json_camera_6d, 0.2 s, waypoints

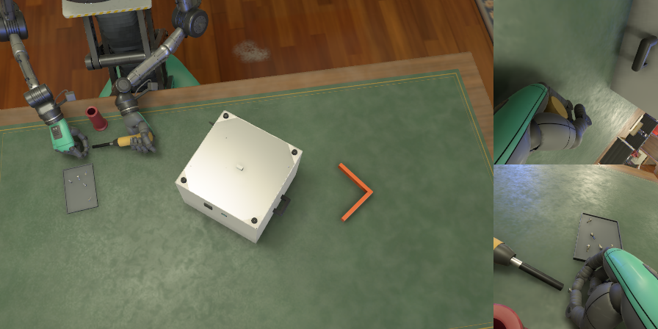R -517 -51 1414, 41 30 86, 7 93 -36, 0, tips 18 40 106, 20 52 108, 7 45 63, -10 43 56, -22 41 51. L -311 -33 1333, 14 85 -51, -36 -43 -82, 0, tips 36 -63 102, 20 -36 70, 5 -34 70, -9 -33 63, -22 -31 60. Base. Camera 1296, 0 -36 -93
{"right": {"position": [-0.517, -0.051, 1.414], "rotation": [0.911, -0.206, -0.358, 0.069, 0.931, -0.358], "gripper": 0.000, "thumb": [0.018, 0.040, 0.106], "index": [0.020, 0.052, 0.108], "middle": [0.007, 0.045, 0.063], "ring": [-0.010, 0.043, 0.056], "little": [-0.022, 0.041, 0.051]}, "left": {"position": [-0.311, -0.033, 1.333], "rotation": [0.922, -0.296, -0.251, -0.364, -0.433, -0.825], "gripper": 0.000, "thumb": [0.036, -0.063, 0.102], "index": [0.020, -0.036, 0.070], "middle": [0.005, -0.034, 0.070], "ring": [-0.009, -0.033, 0.063], "little": [-0.022, -0.031, 0.060]}, "base": [0.000, 0.000, 0.000]}

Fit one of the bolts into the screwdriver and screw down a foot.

{"right": {"position": [-0.517, -0.051, 1.415], "rotation": [0.910, -0.206, -0.359, 0.069, 0.931, -0.358], "gripper": 0.000, "thumb": [0.019, 0.045, 0.104], "index": [0.020, 0.048, 0.106], "middle": [0.007, 0.044, 0.064], "ring": [-0.011, 0.043, 0.056], "little": [-0.021, 0.042, 0.052]}, "left": {"position": [-0.311, -0.033, 1.333], "rotation": [0.922, -0.294, -0.251, -0.362, -0.430, -0.827], "gripper": 0.000, "thumb": [0.035, -0.065, 0.102], "index": [0.021, -0.044, 0.057], "middle": [0.005, -0.044, 0.061], "ring": [-0.009, -0.042, 0.056], "little": [-0.023, -0.041, 0.048]}, "base": [0.000, 0.000, 0.000]}
